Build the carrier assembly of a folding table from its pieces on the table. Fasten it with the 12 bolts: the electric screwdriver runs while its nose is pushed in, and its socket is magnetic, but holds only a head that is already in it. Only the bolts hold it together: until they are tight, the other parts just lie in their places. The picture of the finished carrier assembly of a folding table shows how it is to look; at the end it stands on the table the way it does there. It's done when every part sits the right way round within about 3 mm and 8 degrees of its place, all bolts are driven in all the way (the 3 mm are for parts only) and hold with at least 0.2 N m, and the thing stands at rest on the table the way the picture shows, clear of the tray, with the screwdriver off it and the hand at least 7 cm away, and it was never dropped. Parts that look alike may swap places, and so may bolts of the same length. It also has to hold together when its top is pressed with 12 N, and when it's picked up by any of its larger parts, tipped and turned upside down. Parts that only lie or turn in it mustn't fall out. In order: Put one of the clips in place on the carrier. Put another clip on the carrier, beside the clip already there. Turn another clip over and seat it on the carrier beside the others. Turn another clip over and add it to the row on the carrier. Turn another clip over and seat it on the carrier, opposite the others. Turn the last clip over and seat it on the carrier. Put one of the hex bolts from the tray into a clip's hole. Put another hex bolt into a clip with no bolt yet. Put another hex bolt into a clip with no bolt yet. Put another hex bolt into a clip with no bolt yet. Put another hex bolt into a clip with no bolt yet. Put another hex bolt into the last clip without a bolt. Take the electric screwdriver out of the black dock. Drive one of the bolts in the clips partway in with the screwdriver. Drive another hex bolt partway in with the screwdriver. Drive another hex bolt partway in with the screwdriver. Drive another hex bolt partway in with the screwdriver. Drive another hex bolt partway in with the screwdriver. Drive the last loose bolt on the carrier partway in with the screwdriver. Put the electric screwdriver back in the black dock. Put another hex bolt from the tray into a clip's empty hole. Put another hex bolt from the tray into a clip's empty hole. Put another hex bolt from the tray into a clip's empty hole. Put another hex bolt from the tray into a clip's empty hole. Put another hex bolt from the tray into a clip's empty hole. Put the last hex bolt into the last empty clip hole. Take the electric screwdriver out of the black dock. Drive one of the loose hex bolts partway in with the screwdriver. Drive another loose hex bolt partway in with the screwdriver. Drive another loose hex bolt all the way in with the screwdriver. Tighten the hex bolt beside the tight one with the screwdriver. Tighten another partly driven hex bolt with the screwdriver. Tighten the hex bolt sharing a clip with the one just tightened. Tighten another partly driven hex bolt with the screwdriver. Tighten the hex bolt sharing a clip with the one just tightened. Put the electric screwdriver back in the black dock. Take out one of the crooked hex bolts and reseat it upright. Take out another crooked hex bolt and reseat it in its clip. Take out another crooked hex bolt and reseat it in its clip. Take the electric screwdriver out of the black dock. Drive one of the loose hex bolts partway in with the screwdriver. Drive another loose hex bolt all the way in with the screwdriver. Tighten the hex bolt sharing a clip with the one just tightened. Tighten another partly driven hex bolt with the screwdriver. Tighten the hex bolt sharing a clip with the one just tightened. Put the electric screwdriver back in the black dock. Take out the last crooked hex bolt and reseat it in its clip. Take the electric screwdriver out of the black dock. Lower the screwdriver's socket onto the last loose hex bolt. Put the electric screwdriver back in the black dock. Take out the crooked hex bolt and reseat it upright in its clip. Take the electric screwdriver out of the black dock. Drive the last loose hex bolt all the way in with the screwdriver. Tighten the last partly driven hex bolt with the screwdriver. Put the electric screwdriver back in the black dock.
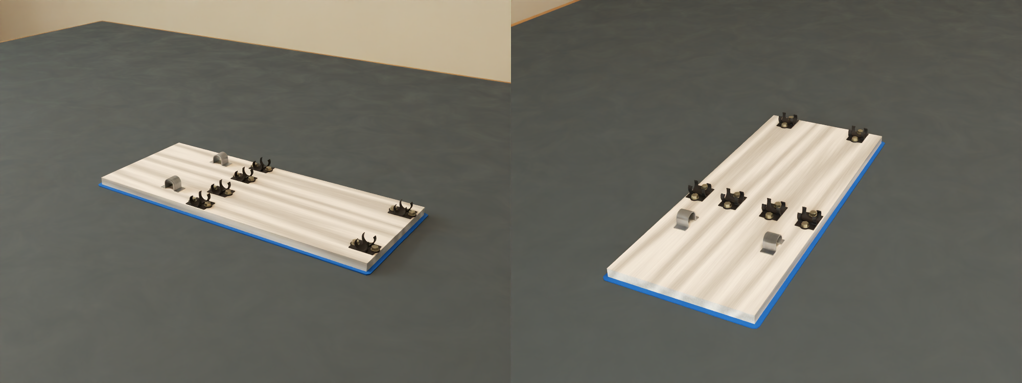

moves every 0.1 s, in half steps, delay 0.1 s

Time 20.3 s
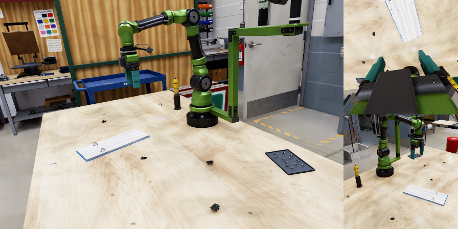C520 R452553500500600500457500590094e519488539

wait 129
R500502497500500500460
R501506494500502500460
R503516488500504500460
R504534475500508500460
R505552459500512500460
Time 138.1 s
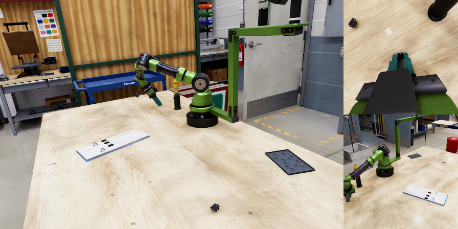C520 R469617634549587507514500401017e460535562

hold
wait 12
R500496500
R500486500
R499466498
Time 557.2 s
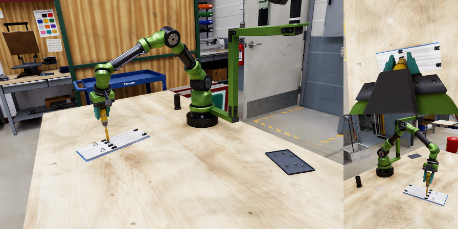C520 R411586501473590533577500564034e495506507

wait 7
R500500500
hold
R502502499
R502504499
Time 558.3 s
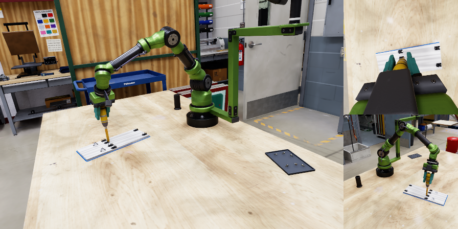C520 R411586501473590533577500564034e495506507

R502508499
R500510500
R500512500
hold
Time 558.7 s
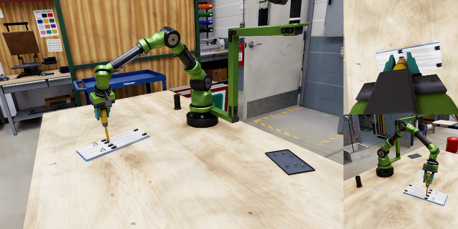C520 R411587501473590533577500564034e495506507

hold
hold
hold
hold
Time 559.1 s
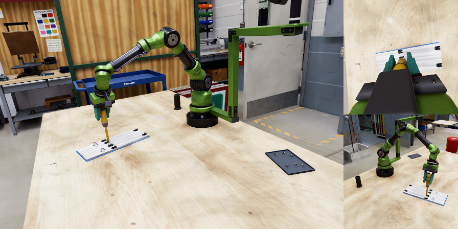C520 R411587501473590533577500564034e495506507

hold
hold
hold
hold
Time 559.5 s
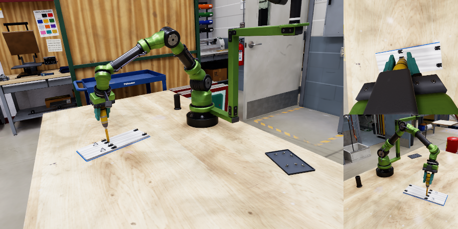C520 R411587501473590533577500564034e495506507

R502506499
R502504499
R500502500
R500500500
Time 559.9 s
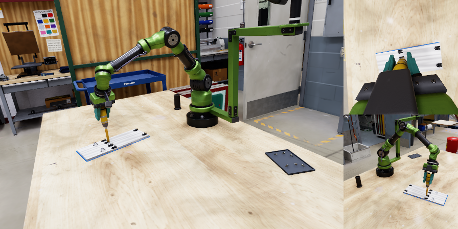C520 R411587501473590534577500564034e495506507

R500500500
hold
R500500500
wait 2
Re504502492
hold
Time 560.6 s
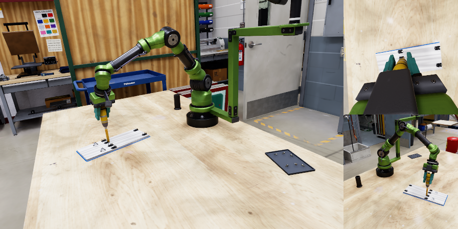C520 R411586501473590533577500563034e495506506

hold
hold
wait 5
R503500500
R504500502498500501500
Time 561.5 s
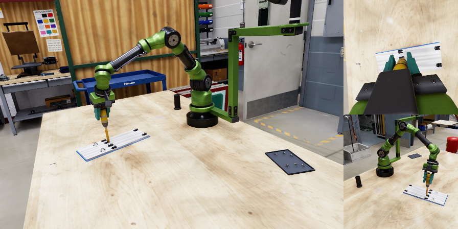C520 R411586501472590533577500564034e495506506

R506500505495500506500
R510500507491500509500
R513502511489500513500
R517502513486500515500
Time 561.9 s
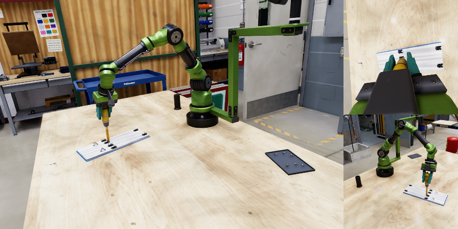C520 R413586503466590528577509563034e500502509

R518504514486500518500
R518506514486500518500
R518506514486500515500
R518506514486500515500
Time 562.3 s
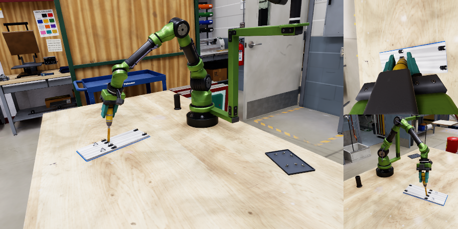C520 R417587506454587518574526562034e507497515

R517508513486502515500
R517510513488502514500
R511508509491500511500
R507506507493500507500
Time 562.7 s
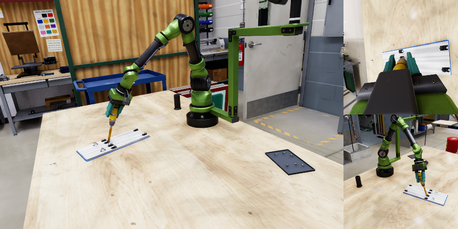C520 R420588508444582511571540558034e512494517

R504504505497500502500
R501500502
R500492500
R500486500
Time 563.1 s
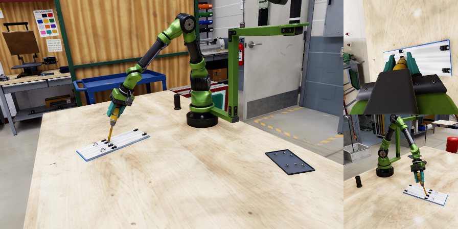C520 R421588509443582509570542558034e513493518

R499478498
R499478498
R500482493504500495500
R501488484509500489500
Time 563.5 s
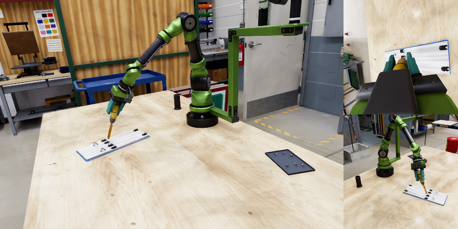C520 R421584508445583510571540558034e514493520

R503492473514500482500
R503492466519500479500
R503494460521500475500
R503496460523500474500
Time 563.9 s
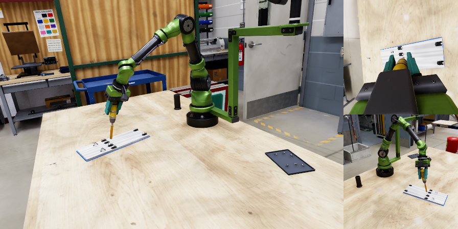C520 R421583501458588522576520562033e510496514

R504498465520500476500
R504498472516500481500
R502500482509500489500
R499500491504500495500
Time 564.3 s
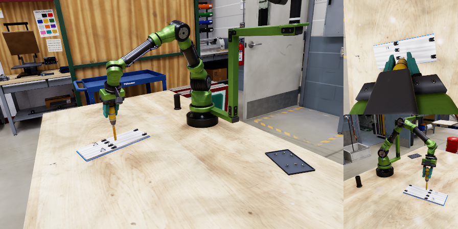C520 R422583495471590532577502564033e505502506

R500500497
hold
hold
hold
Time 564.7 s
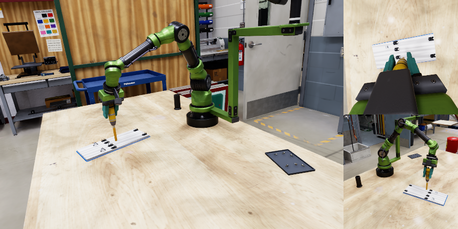C520 R422583495472590533577501564033e504502506

Re506506488
hold
hold
hold
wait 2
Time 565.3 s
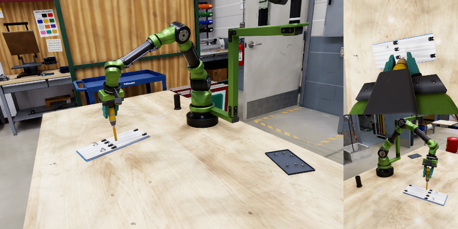C520 R422583495472590533577501564033e505503505

R500498500
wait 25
R497500500
R496500498
R495500496
R495500496
